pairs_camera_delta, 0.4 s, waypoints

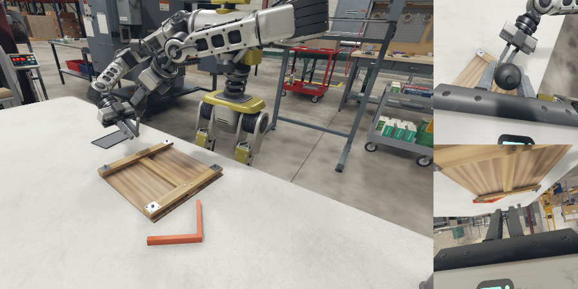R -285 -35 770, 67 73 -16, 58 -37 73, 13. L -230 -141 671, -67 46 58, 30 -55 78, 36. Base. Camera 481, 4 -87 -48

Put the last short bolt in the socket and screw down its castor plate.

R: position x=-11 y=-11 z=+5 rotation rx=-0.9 ry=-2.1 rz=+1.1 | L: position x=+1 y=-2 z=-2 rotation rx=+0.0 ry=-0.1 rz=+0.1 grip=-10 | base forward=+0 left=+0 turn_left=+0.0
